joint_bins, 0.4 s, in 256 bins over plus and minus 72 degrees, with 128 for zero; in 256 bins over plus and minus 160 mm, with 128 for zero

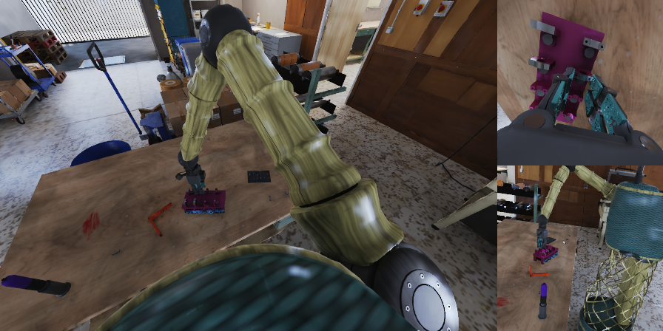R joints 119 -1 20 102 137 25 -13, 702 -38 876, 0 0 -100, 90 -44 0, 30. Torso joints 762. Base. Head -27 47. Camera 121 -37 1610, 61 -31 -73, -45 -89 0

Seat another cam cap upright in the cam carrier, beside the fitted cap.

128 128 128 128 128 128 128 101 128 128 128 128 128 128
